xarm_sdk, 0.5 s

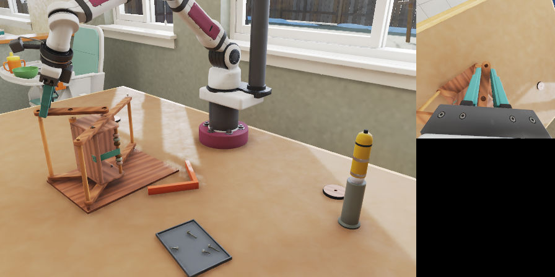R 531 -126 972, 15 -42 -90, -62 -75 24, 21. Camera 865 758 1261, -66 -64 -40, -69 72 0
arm.set_servo_cartesian([530.8, -126.3, 972.2, 164.8, -21.5, -33.9])
arm.set_gripper_position(225)

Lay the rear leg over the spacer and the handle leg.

arm.set_servo_cartesian([529.3, -127.8, 971.1, 164.8, -21.5, -33.9])
arm.set_gripper_position(0)
